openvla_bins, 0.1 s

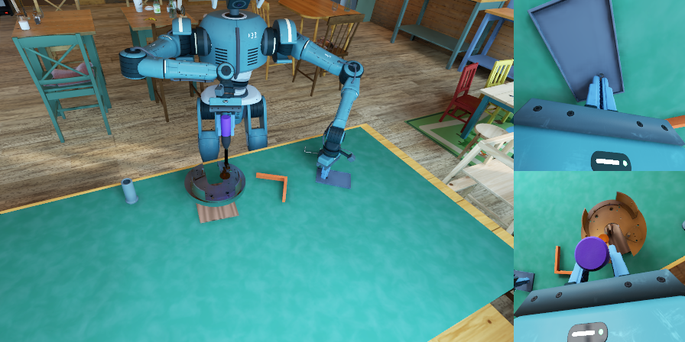R -110 -137 1086, 1 99 11, -99 2 -10, 35. L 291 18 1310, -6 75 66, -66 47 -59, 3. Base. Camera 876, 6 -75 -66

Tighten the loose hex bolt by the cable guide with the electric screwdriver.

128 128 128 128 128 128 2 127 125 125 127 128 131 1 128 128 128
